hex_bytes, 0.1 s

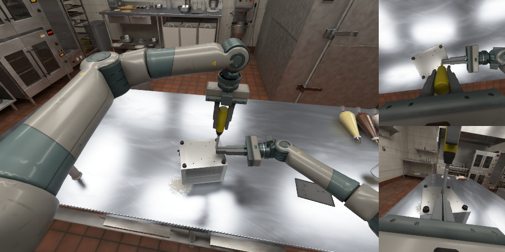R 128 576 447, -97 17 15, 15 0 99, 2. L 118 423 448, 0 100 0, 99 0 -15, 33. Camera 755, 0 69 72, 100 0 0

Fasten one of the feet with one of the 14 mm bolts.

7FB8027FE800800800E0A800800800800800800D2E
